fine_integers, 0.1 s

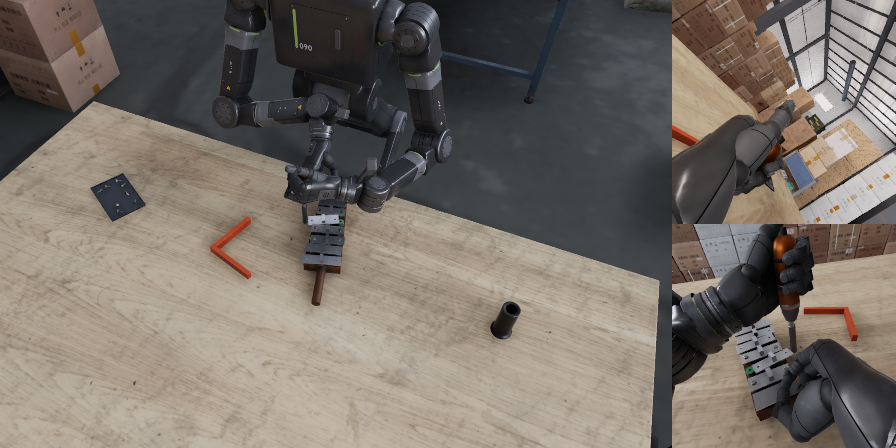R 302 130 64, 27 62 -74, 92 -39 1, 0, tips 18 40 106, 19 50 107, 7 45 64, -11 42 58, -22 42 52. L 384 49 207, -25 -95 21, -97 23 -9, 0, tips 67 -95 79, 22 -32 70, 5 -30 61, -11 -29 59, -29 -50 72. Base. Camera 1167 517 1083, -58 -25 -77, -40 91 1
30150,12984,6381,-21743,-14532,-8456,0,1828,4016,10613,1942,4982,10723,683,4491,6427,-1050,4209,5766,-2151,4152,5171,38388,4911,20683,8345,-11977,11740,0,6661,-9518,7875,2157,-3235,6983,490,-2968,6105,-1094,-2864,5851,-2943,-4975,7208,0,0,0

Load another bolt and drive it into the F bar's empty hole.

30149,12985,6381,-21742,-14538,-8464,0,1791,4278,10435,1962,4756,10610,679,4496,6425,-1058,4217,5765,-2100,4069,5254,38131,5145,20719,8370,-12013,11716,0,6435,-9589,7962,2217,-3504,6400,509,-3269,5825,-1096,-3069,5551,-2941,-4978,7171,-10,16,1
